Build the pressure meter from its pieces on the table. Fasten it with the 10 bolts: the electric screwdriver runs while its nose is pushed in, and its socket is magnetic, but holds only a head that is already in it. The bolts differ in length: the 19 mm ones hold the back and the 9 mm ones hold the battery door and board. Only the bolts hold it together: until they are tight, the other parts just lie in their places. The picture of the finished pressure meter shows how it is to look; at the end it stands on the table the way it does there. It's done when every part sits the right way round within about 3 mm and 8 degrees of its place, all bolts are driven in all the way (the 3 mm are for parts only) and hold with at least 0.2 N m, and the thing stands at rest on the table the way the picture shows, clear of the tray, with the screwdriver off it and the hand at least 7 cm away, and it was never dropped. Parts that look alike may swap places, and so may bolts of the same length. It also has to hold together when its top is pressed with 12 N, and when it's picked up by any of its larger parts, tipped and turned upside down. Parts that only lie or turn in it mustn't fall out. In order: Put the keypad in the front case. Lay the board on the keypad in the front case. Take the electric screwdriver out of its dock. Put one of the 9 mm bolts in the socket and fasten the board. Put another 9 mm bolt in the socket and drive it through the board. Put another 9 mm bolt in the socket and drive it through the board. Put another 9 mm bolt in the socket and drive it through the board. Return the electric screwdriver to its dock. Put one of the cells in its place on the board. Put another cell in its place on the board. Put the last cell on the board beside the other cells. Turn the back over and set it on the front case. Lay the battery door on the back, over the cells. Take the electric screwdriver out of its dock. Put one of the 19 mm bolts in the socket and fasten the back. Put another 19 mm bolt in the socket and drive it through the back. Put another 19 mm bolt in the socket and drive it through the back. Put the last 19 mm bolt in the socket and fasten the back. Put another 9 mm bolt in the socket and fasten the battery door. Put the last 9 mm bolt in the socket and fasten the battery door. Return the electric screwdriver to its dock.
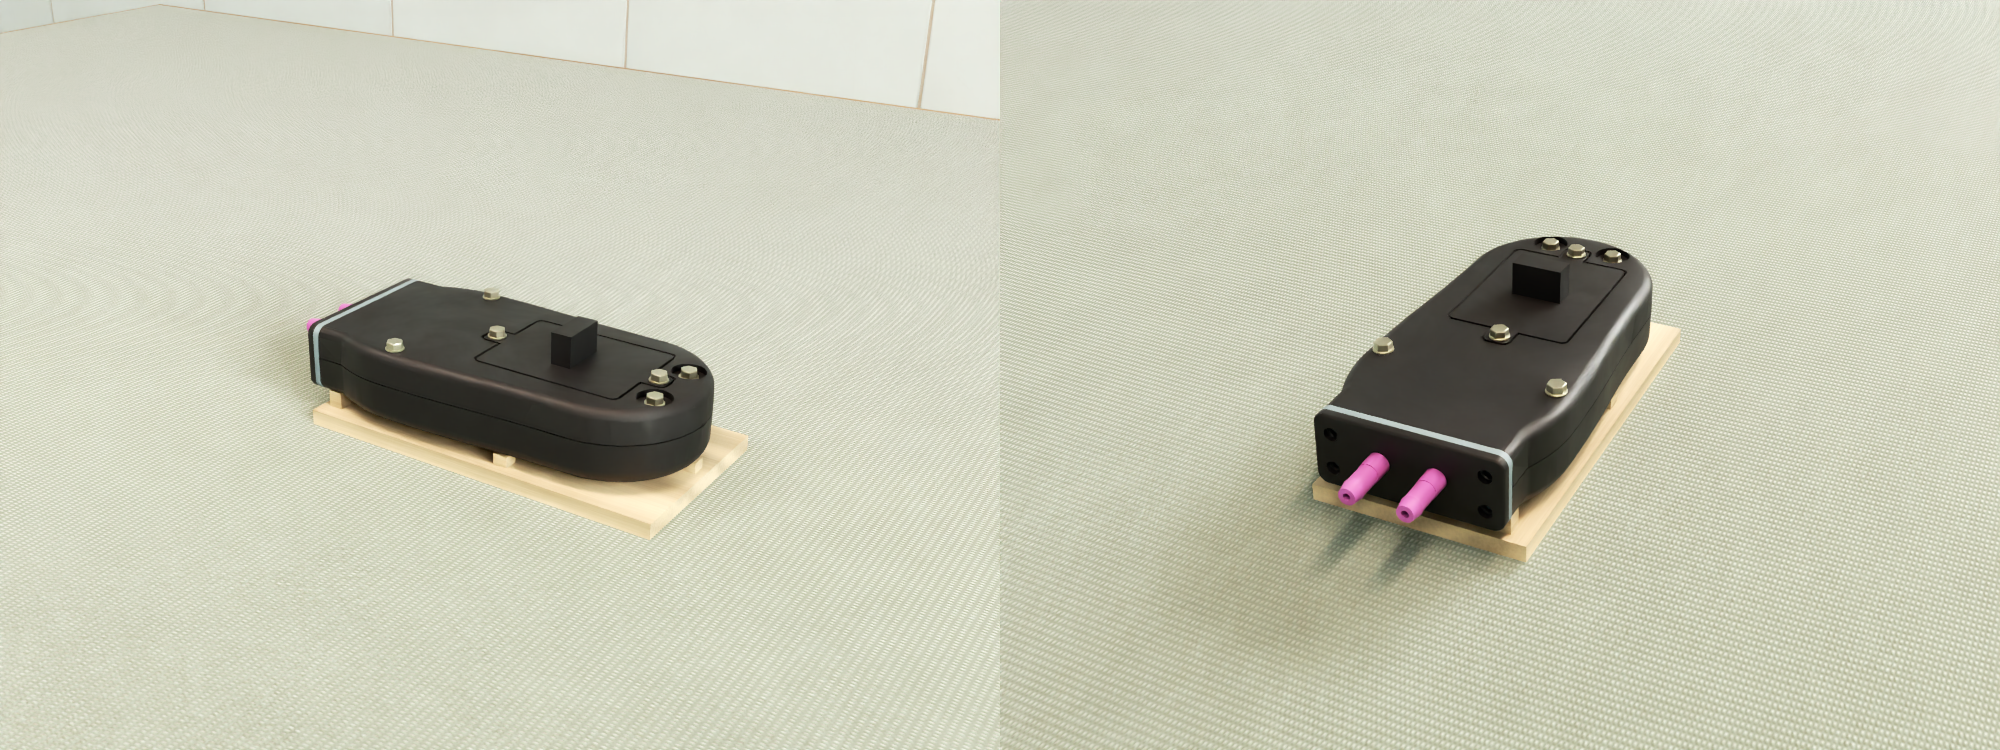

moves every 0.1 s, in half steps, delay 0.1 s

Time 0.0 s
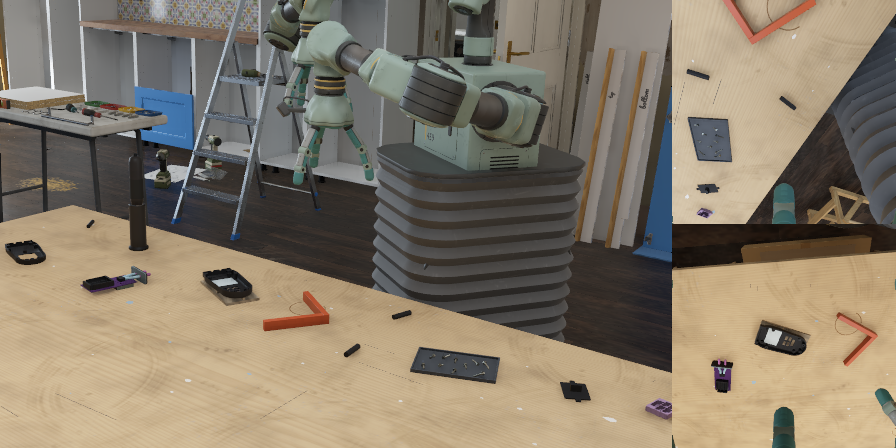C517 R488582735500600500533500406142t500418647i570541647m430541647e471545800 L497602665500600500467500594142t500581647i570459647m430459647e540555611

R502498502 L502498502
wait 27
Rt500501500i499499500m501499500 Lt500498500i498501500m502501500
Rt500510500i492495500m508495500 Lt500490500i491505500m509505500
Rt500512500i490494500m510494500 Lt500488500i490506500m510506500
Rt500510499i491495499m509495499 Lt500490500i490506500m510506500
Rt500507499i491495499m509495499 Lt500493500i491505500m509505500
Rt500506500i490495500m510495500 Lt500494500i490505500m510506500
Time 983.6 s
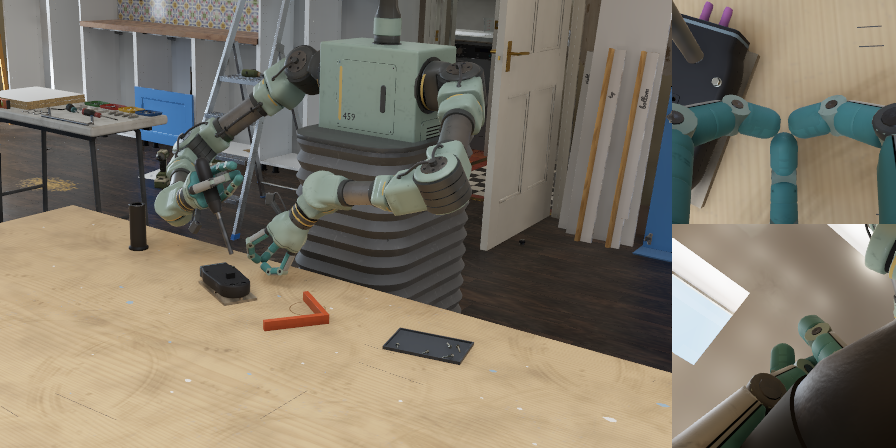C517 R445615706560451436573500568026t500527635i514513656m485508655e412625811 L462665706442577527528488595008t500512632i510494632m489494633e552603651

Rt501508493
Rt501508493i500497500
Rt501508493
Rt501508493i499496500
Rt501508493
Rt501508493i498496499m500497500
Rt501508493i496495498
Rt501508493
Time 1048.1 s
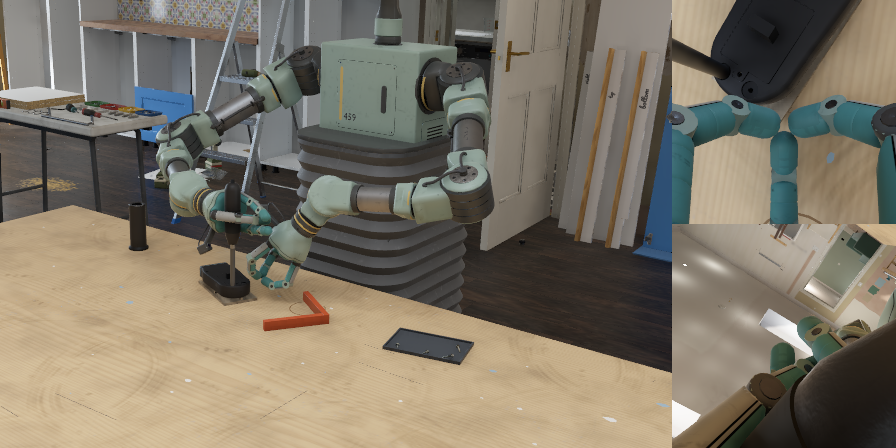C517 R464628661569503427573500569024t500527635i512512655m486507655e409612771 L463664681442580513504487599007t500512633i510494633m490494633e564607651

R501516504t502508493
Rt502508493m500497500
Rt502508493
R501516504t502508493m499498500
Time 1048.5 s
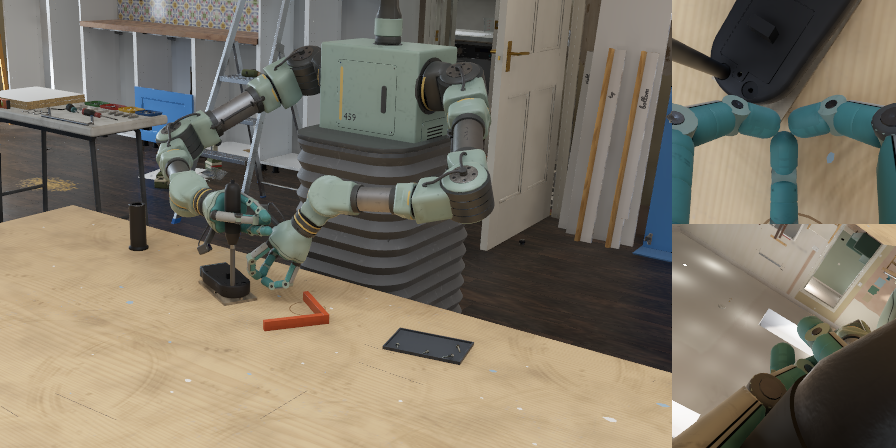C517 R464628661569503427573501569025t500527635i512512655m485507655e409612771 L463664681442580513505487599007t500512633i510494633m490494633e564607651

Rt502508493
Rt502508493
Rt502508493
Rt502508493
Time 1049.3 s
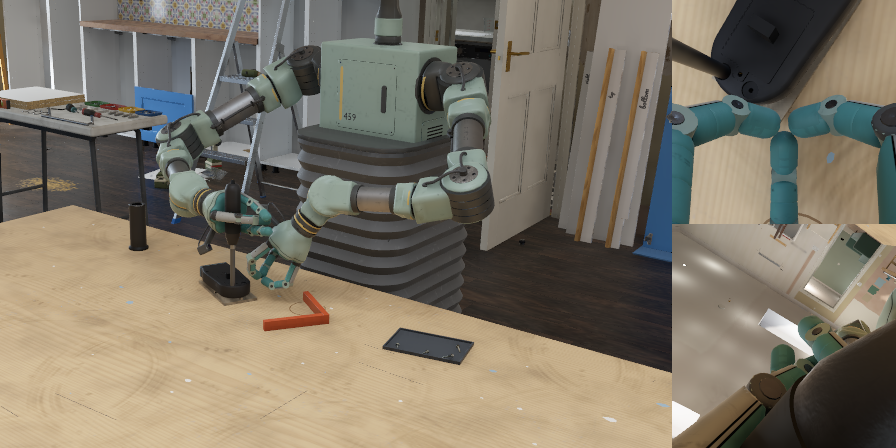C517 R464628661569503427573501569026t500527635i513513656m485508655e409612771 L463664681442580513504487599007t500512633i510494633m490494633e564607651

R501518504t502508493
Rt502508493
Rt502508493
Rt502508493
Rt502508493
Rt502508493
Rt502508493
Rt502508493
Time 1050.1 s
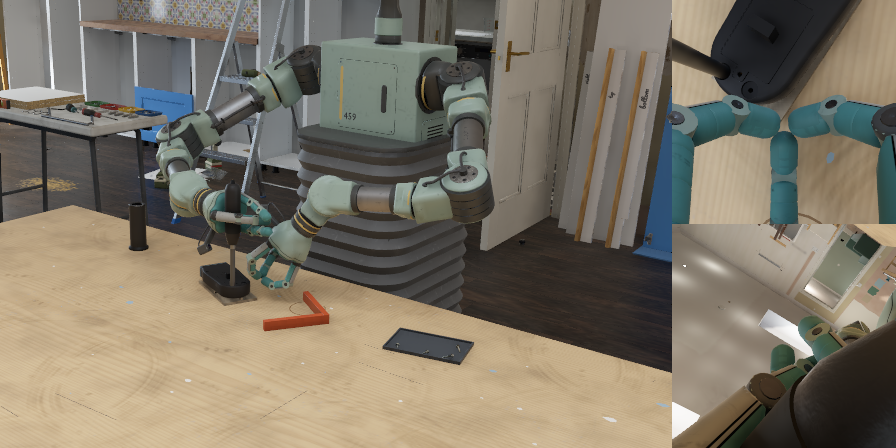C517 R464629661569504427573501569026t500527635i513513656m485508655e409612771 L463664681442580513504487599007t500512633i510494633m490494633e564607651

Rt502508493
Rt502508493m501497500
Rt502508493i500495499
Rt502508493
Rt502508493
Rt502508493i500496500
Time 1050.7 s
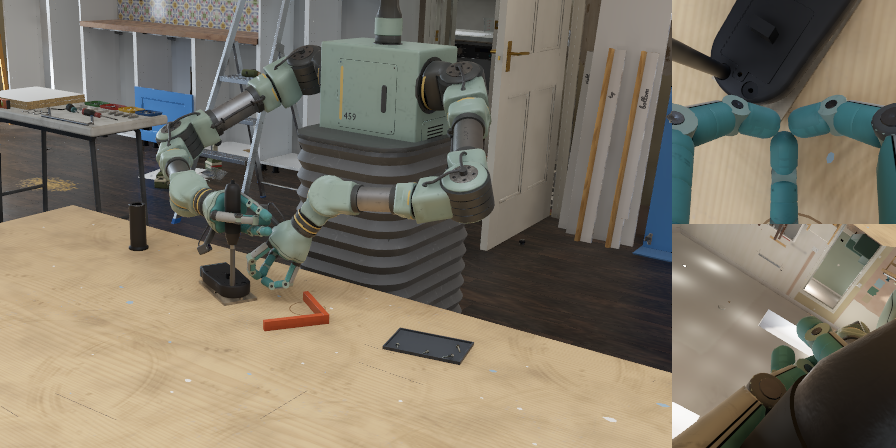C517 R464629661569504427573501569026t500527635i513512655m484509656e409612771 L463664681442580513505487599007t500512633i510494633m490494633e564607651

Rt502508493i501496500
Rt502508493
Rt502508493i501496500
Rt502508493
Rt502508493i502497500
Rt502508493
Rt502508493m503496498
Rt502508493
Rt502508493i501496500
R496510509492500491500t502508493m501497499
R491498514489500486500t502508493m502496499
R482490524482500479500t502508493
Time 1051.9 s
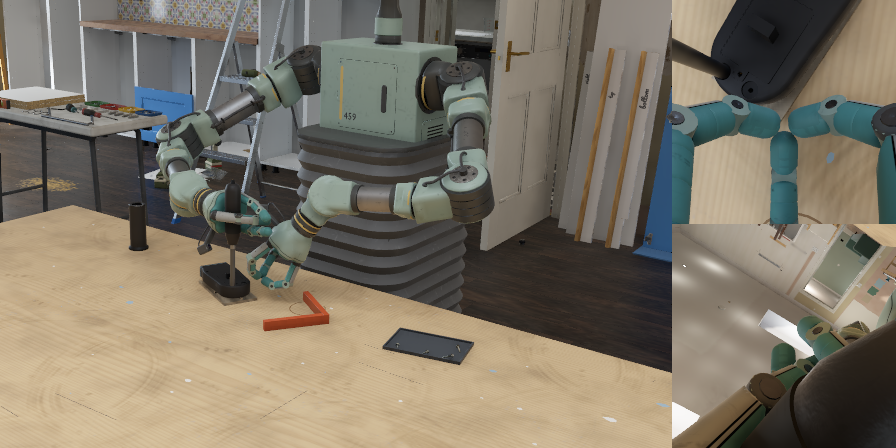C517 R464628662569502427573500569024t500527635i513512655m487507654e409613772 L463664681442580513504487599007t500512633i510494633m490494633e564607651

R474486534477500474500t502508493
R467484541472500471500t502508493i500497500
R464486546470500469500t502508493m500496500
R462486546467502468500t502508493m499496500
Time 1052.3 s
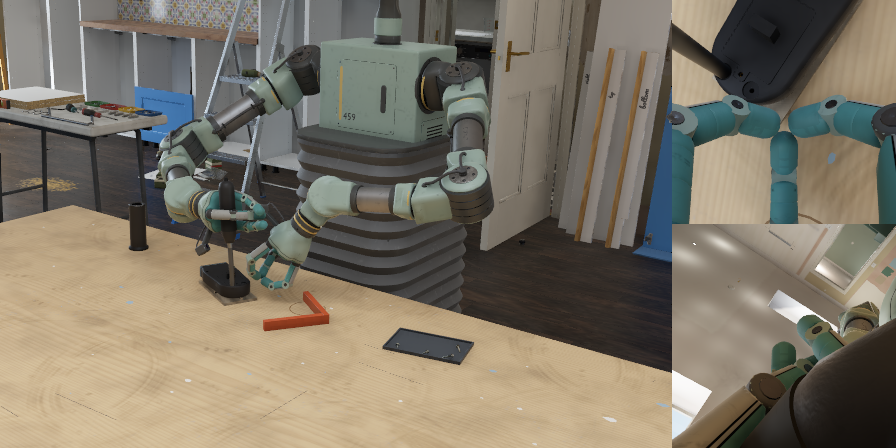C517 R460625666569488428572500569023t500527635i514512656m488507654e412621778 L463665681442580513505487599007t500512633i510494633m490494633e564607651

R460486547469502467500t502508493m498497500
R458490547469502467500t502508493m497497501e535552522
R456492547470500469500t502508493i499497500
R463496542474500472500t502508493m498497500
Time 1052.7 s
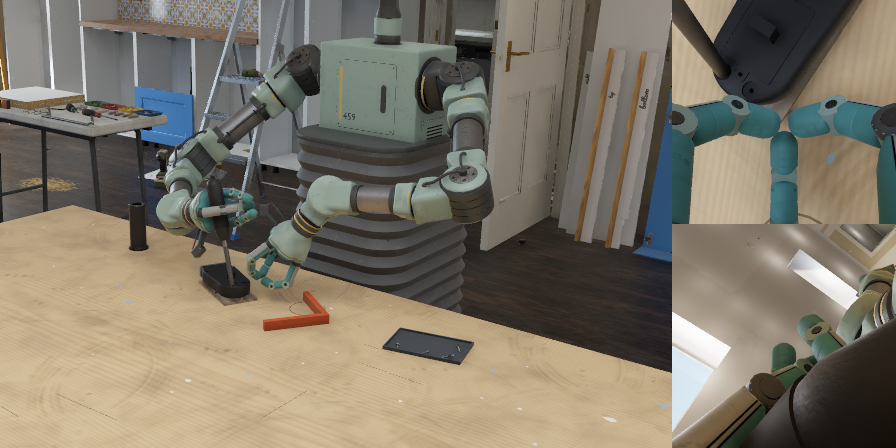C517 R454623672565467432572500569027t500527635i514512656m484509656e416628782 L463665681442580513505487599007t500512633i510494633m490494633e564607651

R472494534479502478500t502508493i499498500m501495499
R484490522487502484500t502509492i496495499m504493498
R492486514t502509492i494494498m506492497
R496478509497500496500t502509492m499495499
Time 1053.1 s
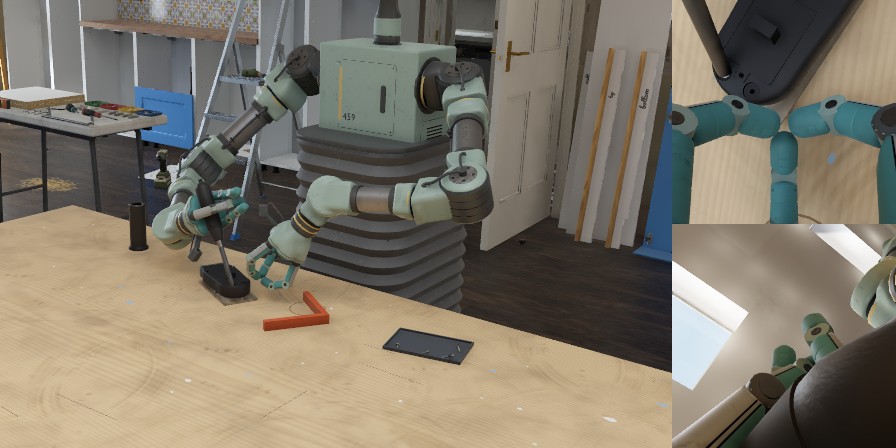C517 R449622677560452436573499569025t500527635i514513656m486508656e419632784 L463665681442580513505487599007t500512633i510494633m490494633e564607651

R496474509t502509493i495494498m497496499
R494468509t502508493i499496499
R492462512t502509492i501497499m496496499
R494466509t502510491m496496499
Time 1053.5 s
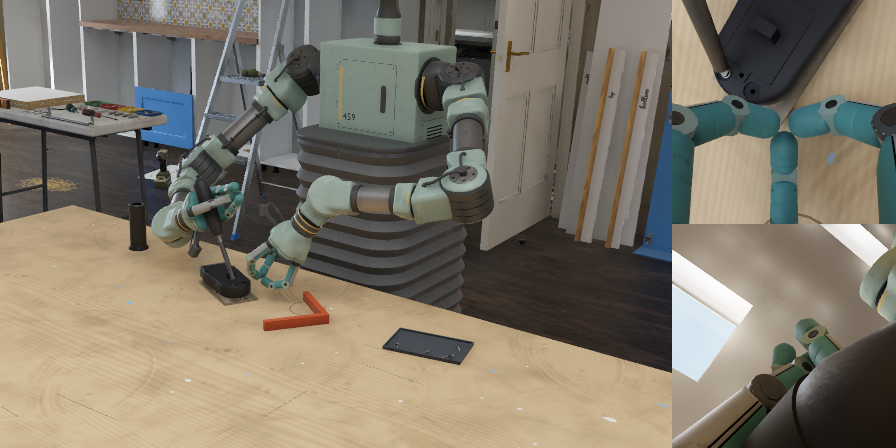C517 R448619678560452436573499569022t500525637i510511655m486508656e418631785 L463665681442580513504487599007t500512633i510494633m490494633e564607651

Rt502509492i502498500m496496498
Rt502509492
Rt502509493i502498501m500495497
Rt502508493i502497501m496498499
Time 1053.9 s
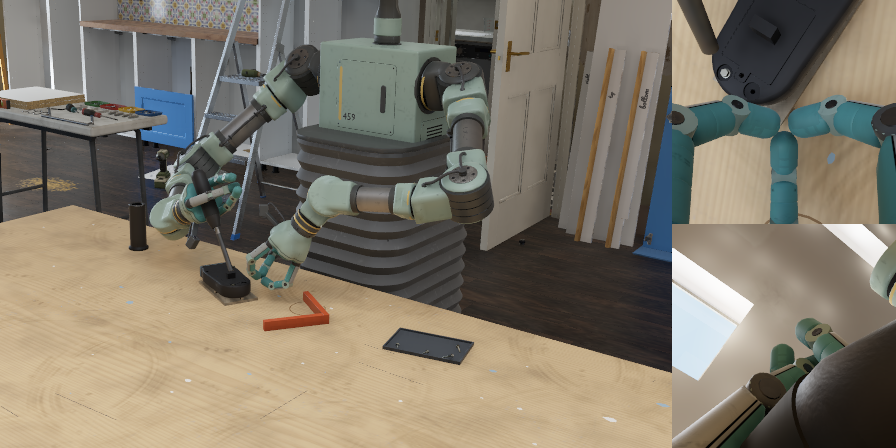C517 R447615679560452436573499569024t500527635i511512655m485506654e417630786 L463665681442580513504487599007t500512633i510494633m490494633e564607651

Rt502509492i501496500m492501501
Rt502509492m497499501
Rt502508492
Rt502508493
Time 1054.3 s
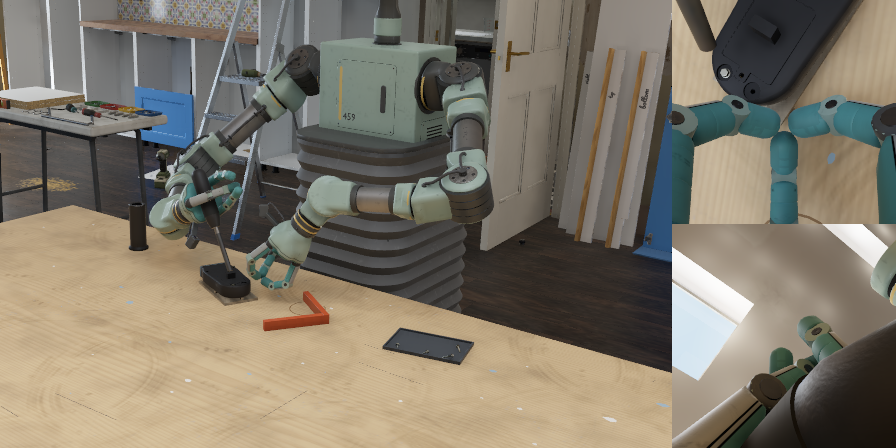C517 R447615679560451436573499569027t500528634i512512655m482508655e417630786 L463665681442580513504487599007t500512633i510494633m490494633e564607651

Rt502508493i501497500m501497500
Rt502508494m501497500
Rt502508493
Rt502509492i501498500m501497500
Rt502509492m502497500
Rt502508492m500498500
Rt502508493m502497499
Rt502508493
Rt502508493i500497500m503496499
Rt502508493m503496499
Rt502508493i499497500
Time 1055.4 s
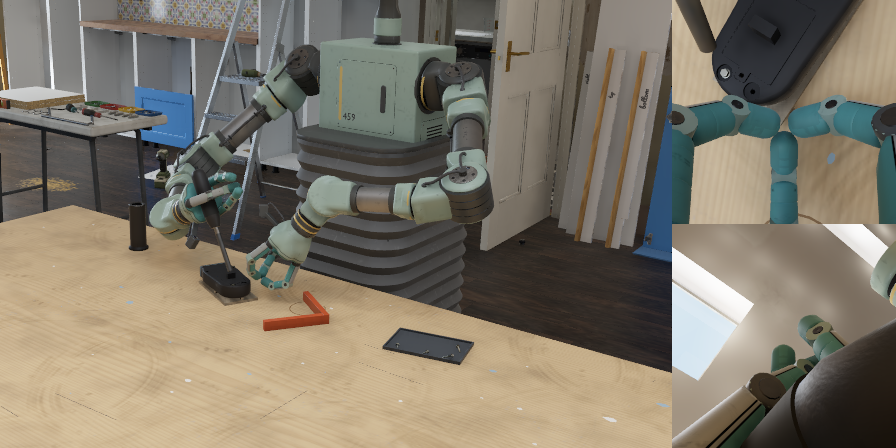C517 R447615679560451436573499569026t500527634i514513656m486508655e417630786 L463665681442580513504487599007t500512633i510494633m490494633e564607651

Rt502508493m502495499
Rt502508493
Rt502508493i500498500
Rt502508493m501496500
Rt502508493i500498500
Rt502508493i500497500m500497500
Rt502508493
Rt502508493i498496499m501496500
Rt502508493i497495499
Rt502508493m501496499
Rt502508493i498496499m503495499
Rt502508493
Rt502508493i497495498m502495499
Rt502508493
Rt502508493
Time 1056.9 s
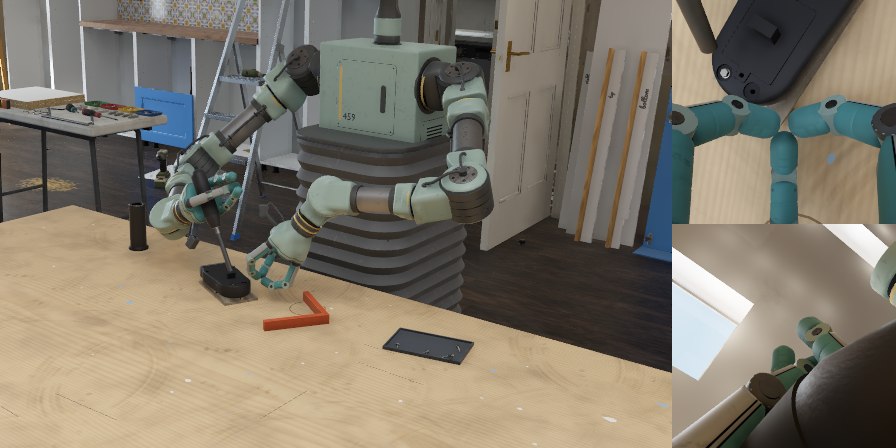C517 R447615679560451436573499569023t500527635i509510653m484508656e417630786 L463665681442580513504487599007t500512633i510494633m490494633e564607651

Rt502508493i498495498m501496499
Rt502508493i498495499m501495499
Rt502508493m502495499
Rt502508493i500497500
Rt502508493
Rt502508493i501498500
Rt502508493
Rt502508493i502498501
Rt502508493
Rt502508493i501498501
Rt502508493i503499501
Rt502508493i503499501
Rt502508493i502499500
Rt502508493
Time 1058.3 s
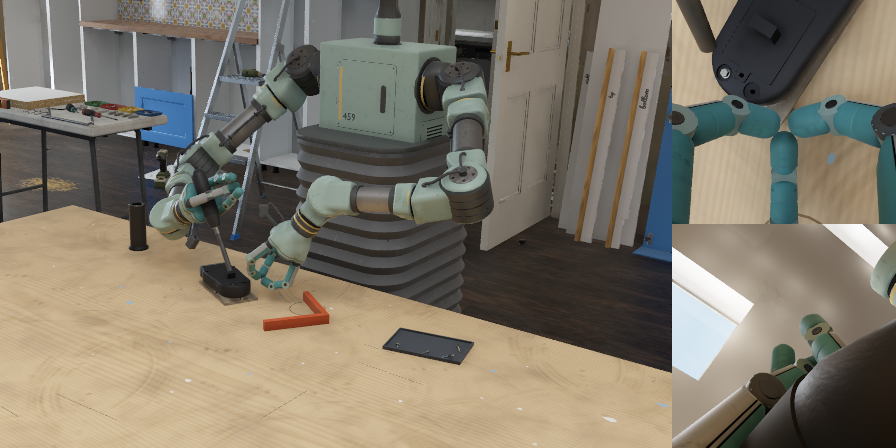C517 R447615679560451436573499569028t500527635i517515657m485508656e417630786 L463665681442580513504487599007t500512633i510494633m490494633e564607651

Rt502508493i496495499
Rt502508493i499496499
Rt502508493i495494498
Rt502508493i500497499
Rt502508493i496494498m502495498
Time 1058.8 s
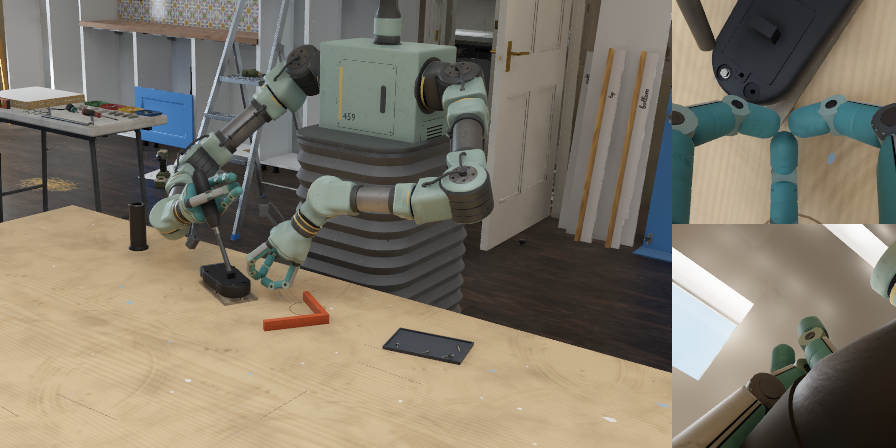C517 R447615679560451436573499569023t500527635i511512655m486507655e417630786 L463665681442580513504487599007t500512633i510494633m490494633e564607651

Rt502508493i503498499
Rt502508493i504498499
Rt502508493
Rt502508493i500495498m499497500
Rt502508493i503497499
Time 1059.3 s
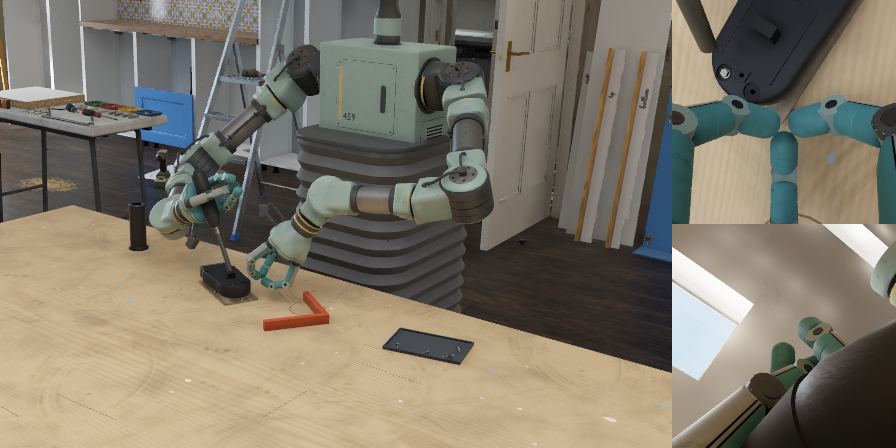C517 R447615679560451436573499569023t500527635i512512654m487507654e417630786 L463665681442580513504487599007t500512633i510494633m490494633e564607651

Rt502508493i506500501
Rt502508493i507501501
Rt502508493i507501502m500496500
Rt502508493i500497500
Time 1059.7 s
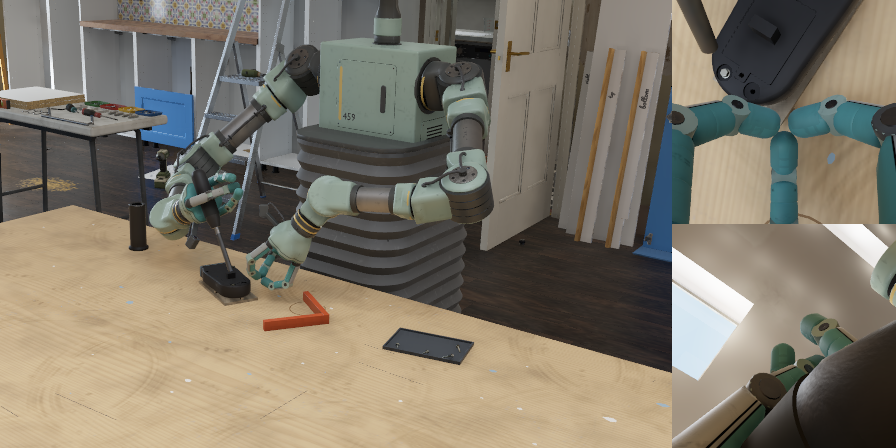C517 R447615679560451436573499569028t500527634i518514655m485508655e417630786 L463665681442580513504487599007t500512633i510494633m490494633e564607651

Rt502508493
Rt502508493i497496499
Rt502508493i498497500
Rt502508493i498497500
Rt502508493
Rt502508493i500498500
Rt502508493i499498500
Rt502508493i497497499
Rt502508493
Rt502508493m501496500
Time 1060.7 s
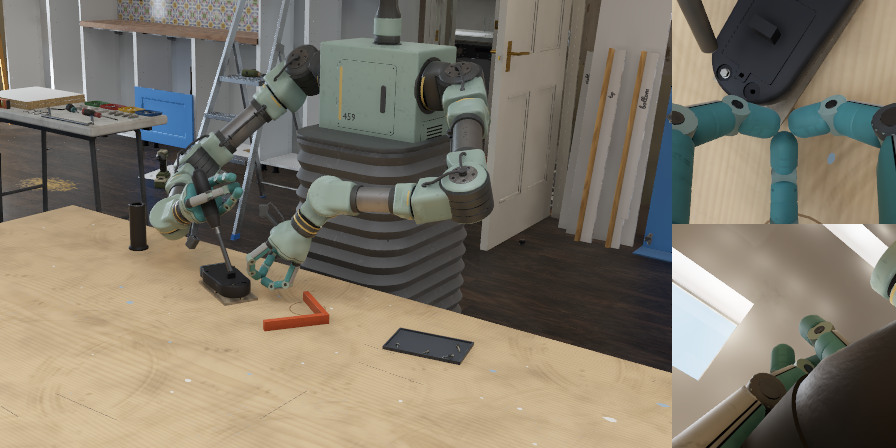C517 R447615679560451436573499569025t500527635i512512655m485508655e417630786 L463665681442580513504487599007t500512633i510494633m490494633e564607651

Rt502508493i497496499
Rt502508493m501496499
Rt502508493m504495498
Rt502508493m507493497
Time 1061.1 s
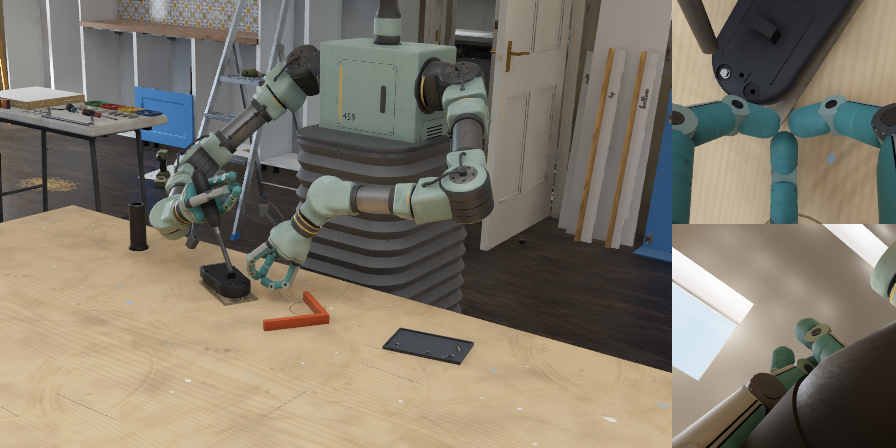C517 R447615679560451436573499569025t500527635i511511654m484509656e417630786 L463665681442580513504487599007t500512633i510494633m490494633e564607651

Rt502508493i499497500m502495499
Rt502508493i500497500
Rt502508493i501497501m498496499
Rt502508493i501498501m499496499
Rt502508493m498496498
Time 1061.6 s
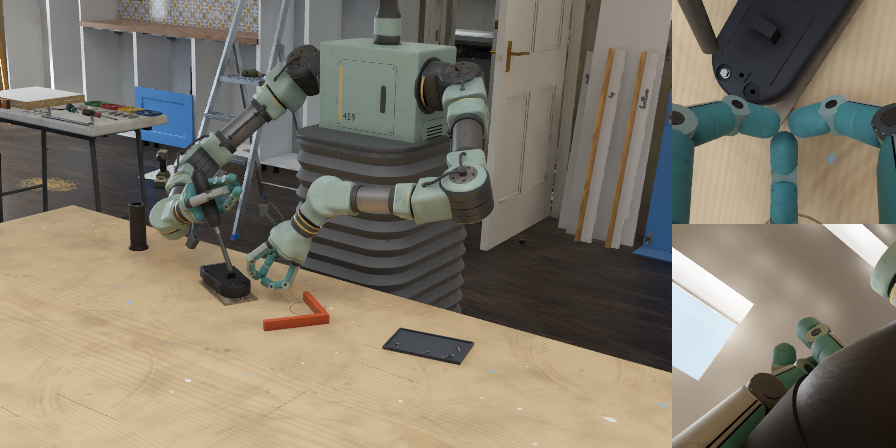C517 R447615679560451436573499569026t500527635i513513656m486508656e417630786 L463665681442580513504487599007t500512633i510494633m490494633e564607651

Rt502508493i497495499
Rt502508493i494493498m502493497
Rt502508493i494492498m499496498
Rt502508493i500495499
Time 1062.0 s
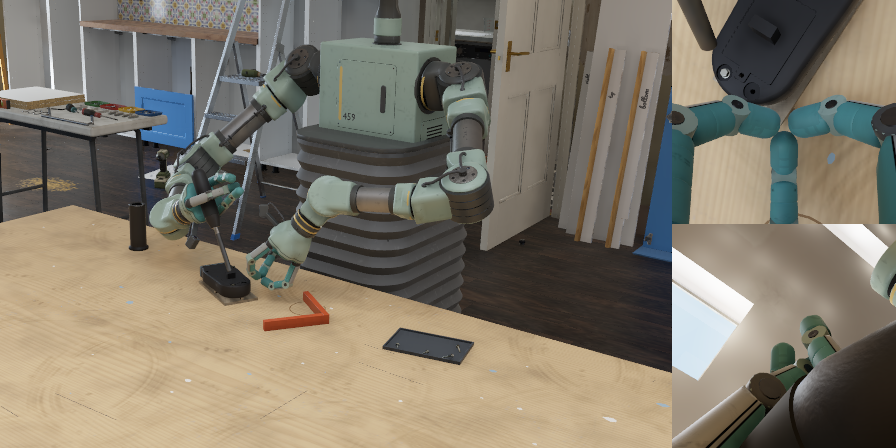C517 R447615679560451436573499569023t500527635i512513656m487506654e417630786 L463665681442580513504487599007t500512633i510494633m490494633e564607651

Rt502508493m497498500
Rt502508493m496499501 L506494501
Rt502508493m496499501 L520484496
Rt502508493i502496499 L539472490502496498500
Rt502508493i502496499m498498501 L560460482507486496500
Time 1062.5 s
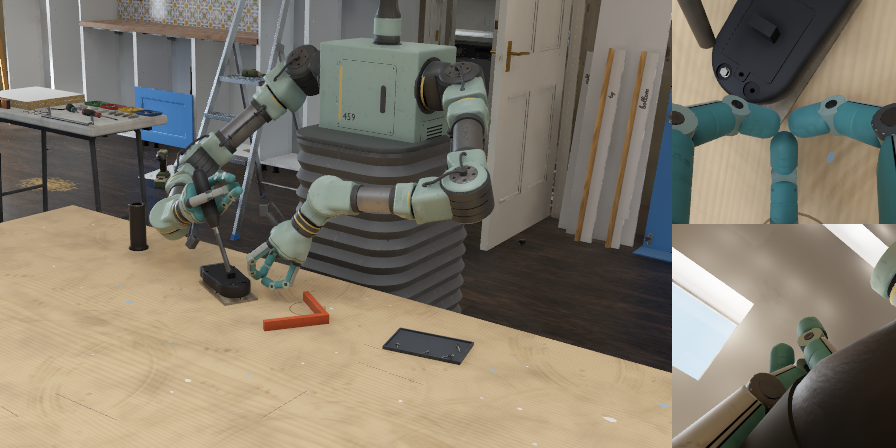C517 R447615679560451436573499569024t500527635i512513656m486507654e417630786 L464664680442580513505487599007t500512633i510494633m490494633e566606650

Rt502508493i502496499m498498501 L572460474518470490500
Rt502508493i502497499 L573470467531450484500
Rt502508493i503497498 L568484464540432478500
R502496502t502508493m500497500 L562494461548422474500
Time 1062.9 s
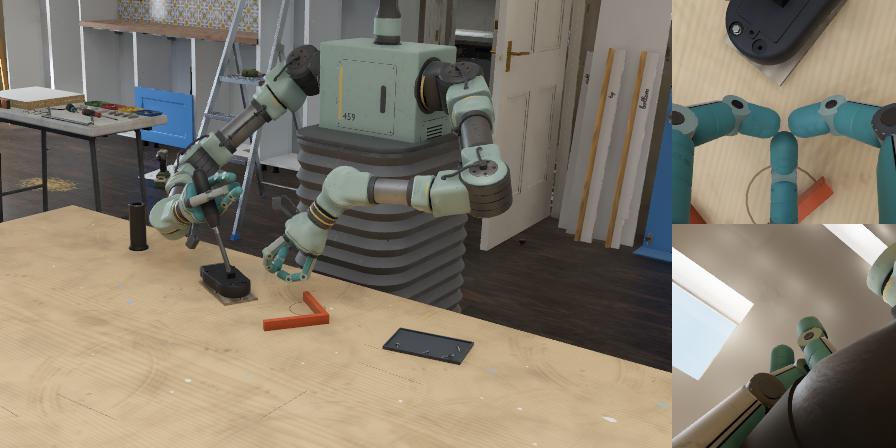C517 R447615679560451436573499569026t500527635i513513656m484508655e417630786 L474659676444582512488477597007t500512633i510494633m490494633e576603649

Rt502508493i500495497 L560498462550416472500
Rt502508493i501496498 L559500460550414472500
Rt502508493i503498499 L560500462548412472500
Rt502508493i502499500 L562500461544412473500
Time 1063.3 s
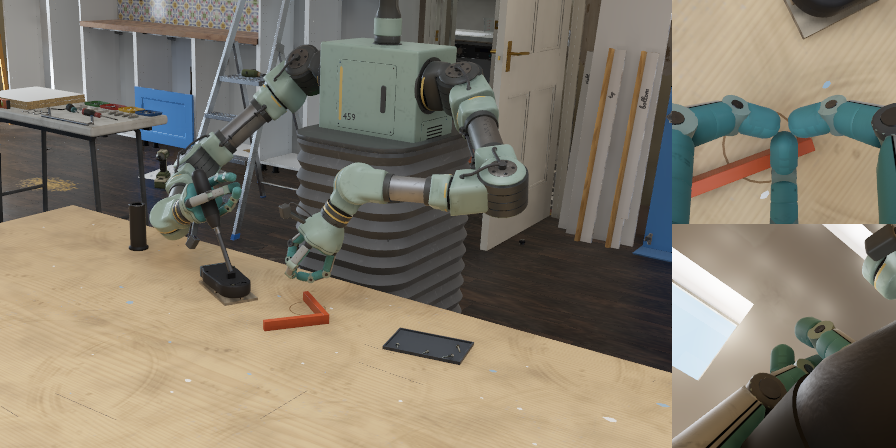C517 R447615679560452436573499569024t500527635i511510653m485508655e417630786 L484659670451587511445460573007t500512633i510494633m490494633e582603650

Rt502508493i504500501m500497500 L562500461542410473500
Rt502508493i502499501 L562500461540408474500
Rt502508493m500498500 L560500462538408474500
Rt502508493 L562500461538408474500
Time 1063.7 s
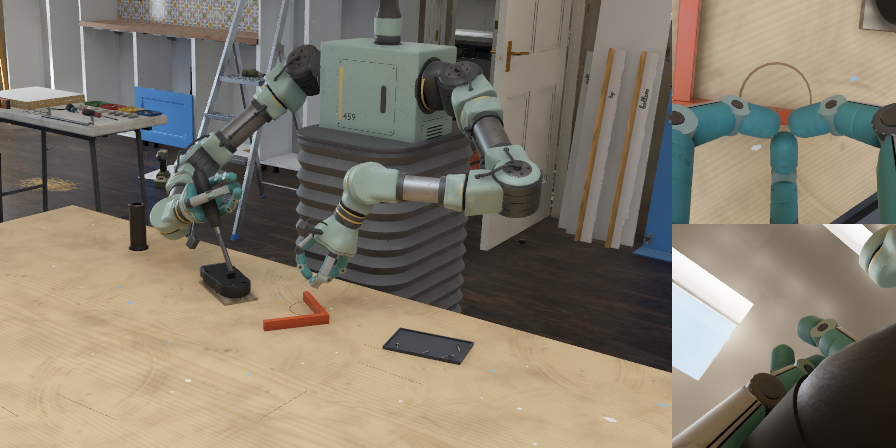C517 R447615679560452436573499569026t500527635i514511653m484508656e417630786 L494659663459591509412458522007t500512633i510494633m490494633e588603651

Rt502508493i500499501 L562500461536408475500
Rt502508493 L562500461534406475500
Rt502508493i499499501 L562500461530404476500
Rt502508493m500496500 L562500461528402476500
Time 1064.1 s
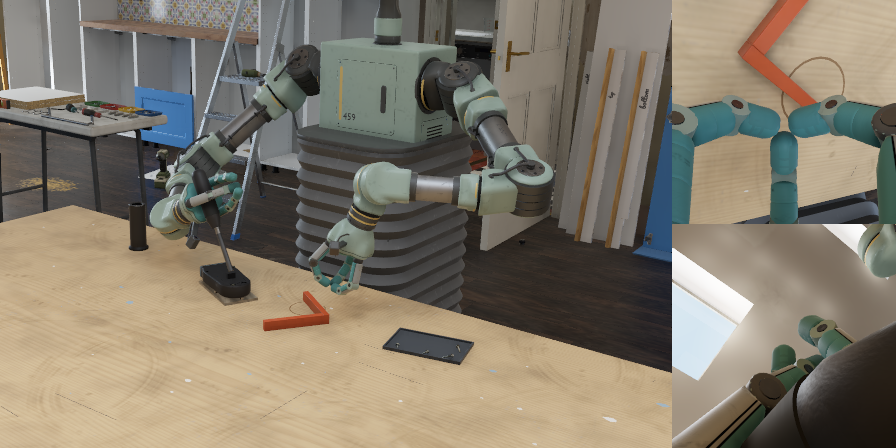C517 R447615679560452436573499569026t500527635i514513655m484509656e417630786 L504660657467594509409471470007t500512633i510494633m490494633e594603652

Rt502508493i499497500 L560498462526402477500
Rt502508493 L560498462526402477500
Rt502508493i499497500m502495499 L560498462524402477500
Rt502508493i498497500m503494499 L560498462522402477500
